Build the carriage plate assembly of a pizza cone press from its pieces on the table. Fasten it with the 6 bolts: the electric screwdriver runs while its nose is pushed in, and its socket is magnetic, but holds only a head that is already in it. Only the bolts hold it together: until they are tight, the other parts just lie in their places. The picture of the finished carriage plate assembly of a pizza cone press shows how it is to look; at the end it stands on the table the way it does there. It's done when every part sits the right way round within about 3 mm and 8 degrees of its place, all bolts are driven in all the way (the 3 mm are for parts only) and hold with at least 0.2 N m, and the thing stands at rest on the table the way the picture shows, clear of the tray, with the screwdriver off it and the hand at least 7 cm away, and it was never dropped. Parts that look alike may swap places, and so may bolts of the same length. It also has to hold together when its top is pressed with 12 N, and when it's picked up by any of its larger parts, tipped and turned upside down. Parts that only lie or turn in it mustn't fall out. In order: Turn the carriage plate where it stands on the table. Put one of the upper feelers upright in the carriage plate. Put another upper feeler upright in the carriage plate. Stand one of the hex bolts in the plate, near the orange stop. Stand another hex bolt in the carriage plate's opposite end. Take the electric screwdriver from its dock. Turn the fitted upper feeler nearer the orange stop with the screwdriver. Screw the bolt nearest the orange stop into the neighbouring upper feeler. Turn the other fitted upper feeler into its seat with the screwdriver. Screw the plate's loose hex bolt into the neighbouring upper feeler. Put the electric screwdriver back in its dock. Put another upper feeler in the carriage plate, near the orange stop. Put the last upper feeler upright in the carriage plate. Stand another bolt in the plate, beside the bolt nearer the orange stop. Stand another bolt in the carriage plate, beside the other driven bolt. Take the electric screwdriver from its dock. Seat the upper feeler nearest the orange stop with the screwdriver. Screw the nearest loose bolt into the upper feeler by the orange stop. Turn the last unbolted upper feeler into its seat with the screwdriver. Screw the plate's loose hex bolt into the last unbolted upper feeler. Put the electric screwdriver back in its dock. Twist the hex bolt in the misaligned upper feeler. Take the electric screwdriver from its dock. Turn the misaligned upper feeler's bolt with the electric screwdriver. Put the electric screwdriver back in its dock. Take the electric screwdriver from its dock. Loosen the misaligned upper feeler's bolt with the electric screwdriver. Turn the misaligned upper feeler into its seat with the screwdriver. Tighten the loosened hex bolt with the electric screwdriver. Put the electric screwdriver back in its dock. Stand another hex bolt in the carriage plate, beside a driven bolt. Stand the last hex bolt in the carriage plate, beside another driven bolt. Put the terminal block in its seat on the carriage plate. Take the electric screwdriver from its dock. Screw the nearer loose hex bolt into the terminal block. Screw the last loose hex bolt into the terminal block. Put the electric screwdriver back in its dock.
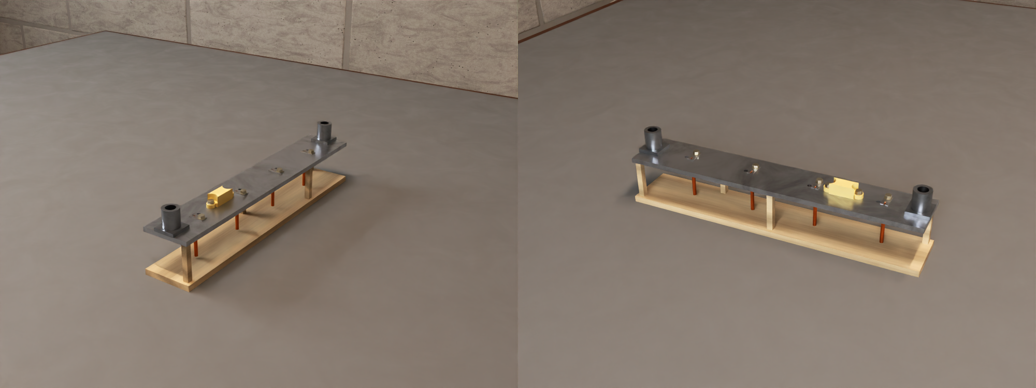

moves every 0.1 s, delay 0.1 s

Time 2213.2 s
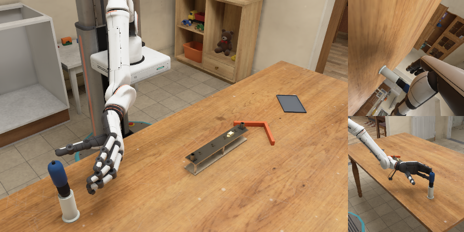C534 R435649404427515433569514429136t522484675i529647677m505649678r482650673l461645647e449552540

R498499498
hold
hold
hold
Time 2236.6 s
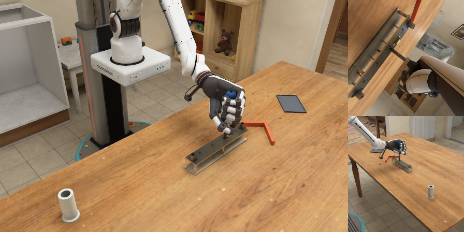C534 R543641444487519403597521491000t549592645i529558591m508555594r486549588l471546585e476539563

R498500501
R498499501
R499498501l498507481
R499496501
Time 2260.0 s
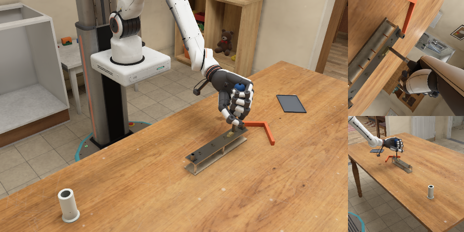C534 R551638452486518403597521489000t549592645i529558591m508555594r486549588l471546585e480538568

R499502501
R499502501
hold
R499502500
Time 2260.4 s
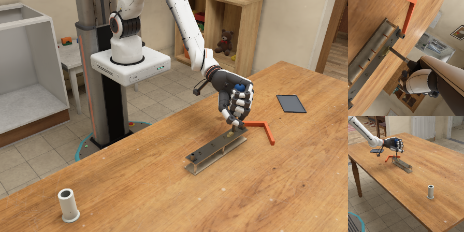C534 R551639452486518403597521490000t549592645i529558591m508555594r486549588l471546585e480538567

R499502501
R499502501
R499502501
R499503501
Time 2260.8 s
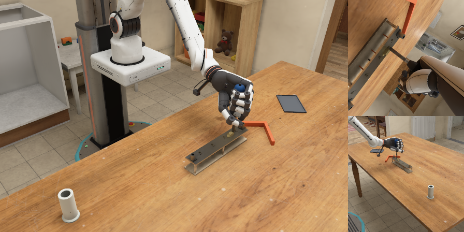C534 R551639452486518403597521490000t549592645i529558591m508555594r486549588l471546585e480538567

hold
Rm500510489l499508482
hold
hold
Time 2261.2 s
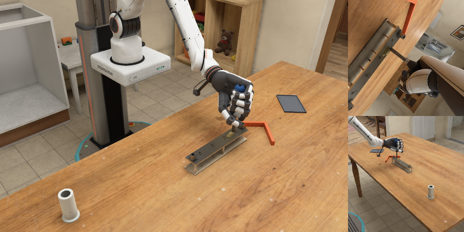C534 R551639452486519403597521490000t549592645i529558591m508555594r486549588l471546585e480538567

R499503501
hold
hold
hold
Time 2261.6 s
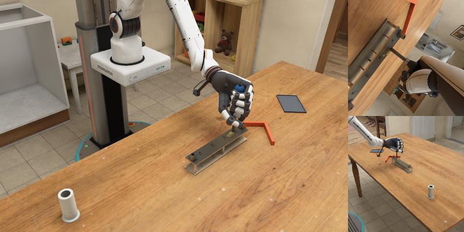C534 R551640452486519403597521490000t549592645i529558591m508555594r486549588l471546585e480539567

hold
R499503501
hold
hold
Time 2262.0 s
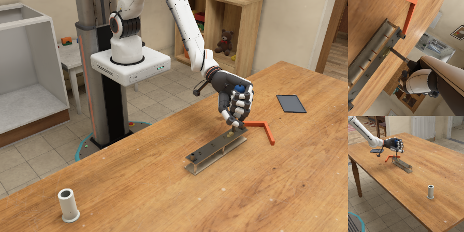C534 R551640452486519403597521490000t549592645i529558591m508555594r486549588l471546585e480539567

hold
hold
R499503501
hold
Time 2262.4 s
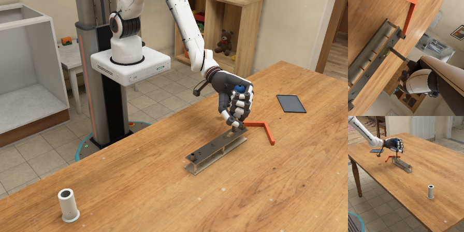C534 R551640452486519403597521490000t549592645i529558591m508555594r486549588l471546585e480539567

hold
hold
hold
hold
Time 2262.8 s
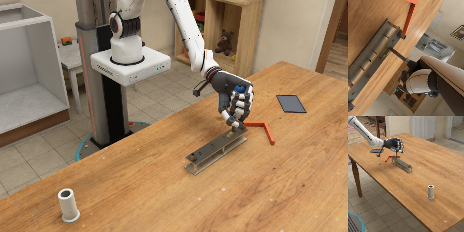C534 R551640452486519403597521490000t549592645i529558591m508555594r486549588l471546585e480539567

R499503501r499508487l498508483
hold
hold
hold
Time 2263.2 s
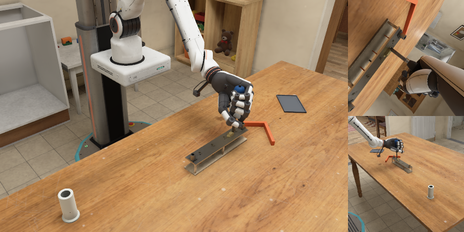C534 R551640452486519403597521490000t549592645i529558591m508555594r487549588l471546585e480539567

hold
hold
hold
hold
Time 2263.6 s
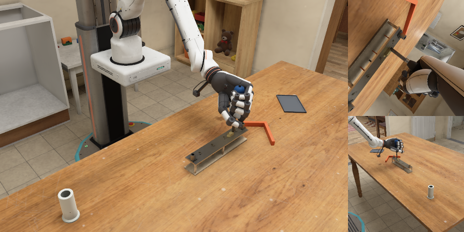C534 R551640452486519403597521490000t549592645i529558591m508555594r487549588l471546585e480539567

hold
Rl498508482
hold
hold
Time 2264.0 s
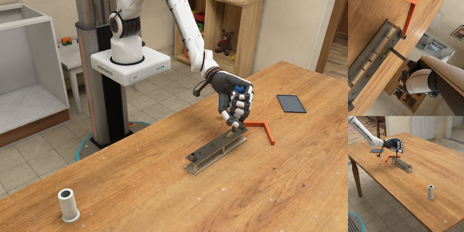C534 R551640452486519403597521490000t549592645i529558591m508555594r487549588l471546585e480539567

Rm499510490
hold
Rl499508482
hold
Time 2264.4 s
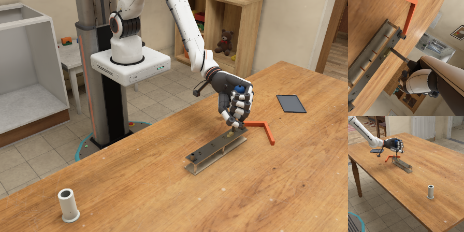C534 R551640452486519403597521490000t549592645i529558591m508555594r487549588l471546585e480539567

hold
hold
R499501502
R499500502498500501500
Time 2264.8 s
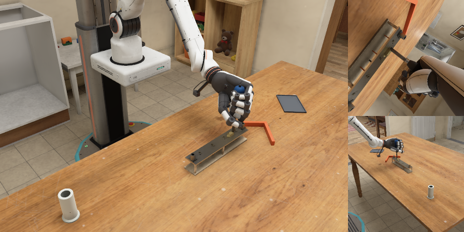C534 R551640452486519403597521490000t549592645i529558591m508555594r487549588l471546585e480539567

R500499502
R500498503
R500496503m500509489
R499495503
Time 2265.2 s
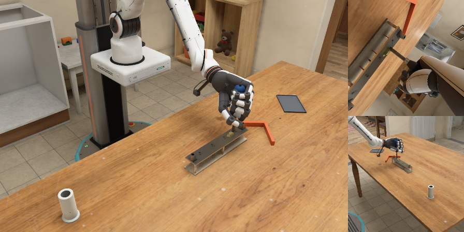C534 R551639452486518403597521490000t549592645i529558591m508555594r487549588l471546585e480538567

R499494502r498508486
R499493501500499500500
R500493500
hold
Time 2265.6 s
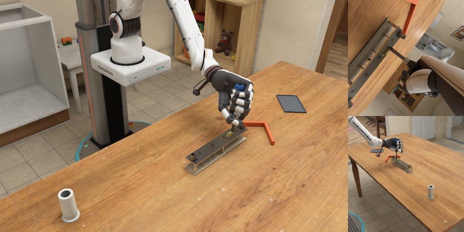C534 R551638453486516402597522490000t549592645i529558591m508555594r487549588l471546585e480538568

Rr498508487
Rm499510489l498507482
R499498501
hold
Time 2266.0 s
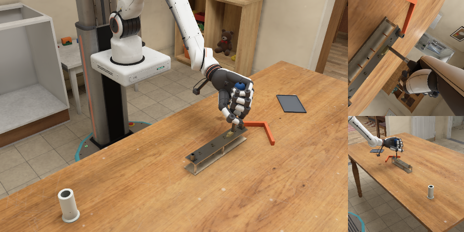C534 R551638453486516402597522490000t549592645i529558591m508555594r486549588l471546585e479538568

hold
hold
hold
hold
hold
hold
Rl499508482
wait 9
Ri501508494
R501496500
R506494499501499499500
R517493496500497498500
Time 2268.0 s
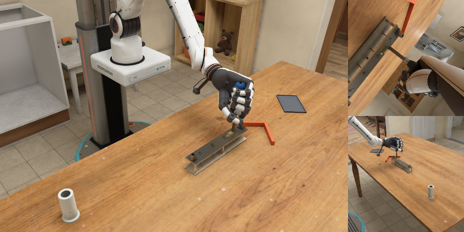C534 R552637453486516402597522490000t549592645i529558591m508555594r486549588l471546585e479538568

R526495491499496498500
R529494481498495498500
R521492474498496497500
R495491470
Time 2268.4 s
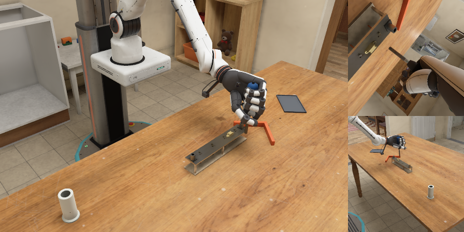C534 R564634446492513401598519495000t549592645i529558591m508555594r486549588l471546585e483541565

R470492471500501499500r499509487
R456494477501502500500
R454497485503502501500l498507482
R454498493503502502500i500508494
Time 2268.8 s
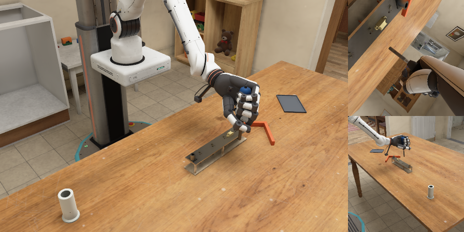C534 R551632435491513401598518493000t549592645i529558591m508555594r487549588l471546585e479542560

R457499497503502502500m500510490
R465500500503503501500
R475500501502503501500
R487502502
